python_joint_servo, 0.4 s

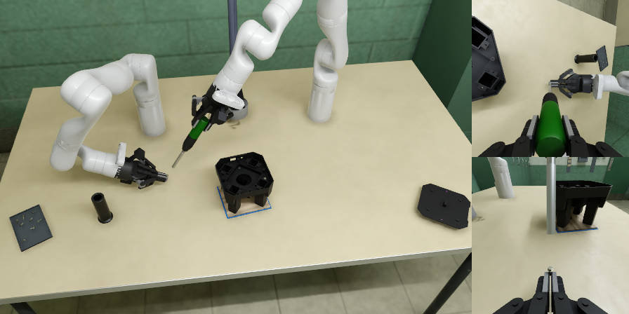R joints -13 64 36 119 117 -91 13, 359 -296 53, 0 88 -47, 100 0 0, 2. L joints 43 21 -5 94 -27 46 -31, 360 -140 282, -1 -51 -86, 0 -86 51, 31. Camera 1292 -143 1121, -68 7 -73, 12 99 -1
right.servo_j([-0.224, 1.115, 0.636, 2.070, 2.039, -1.597, 0.234])
right.gripper.move(0.002)
left.servo_j([0.742, 0.367, -0.084, 1.633, -0.466, 0.802, -0.545])
left.gripper.move(0.031)

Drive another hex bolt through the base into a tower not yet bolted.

right.gripper.move(0.000)
left.servo_j([0.737, 0.377, -0.093, 1.648, -0.481, 0.774, -0.528])
left.gripper.move(0.021)
